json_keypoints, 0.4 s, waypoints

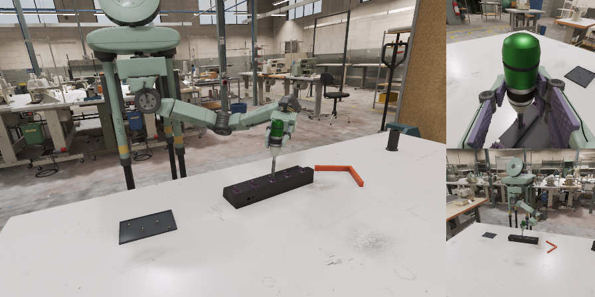R 778 296 182, 67 -70 -25, -71 -70 7, 37. Base. Camera 1391 -131 429, -87 36 -34, 40 92 -6
{"arm": {"points": [698.6, 380.8, 211.7, 798.6, 316.2, 179.7, 758.3, 276.7, 183.6]}, "base": [0.0, 0.0, 0.000]}

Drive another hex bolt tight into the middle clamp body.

{"arm": {"points": [696.9, 380.3, 211.5, 791.1, 310.0, 180.3, 762.4, 281.9, 183.0]}, "base": [0.2, 0.1, 0.000]}
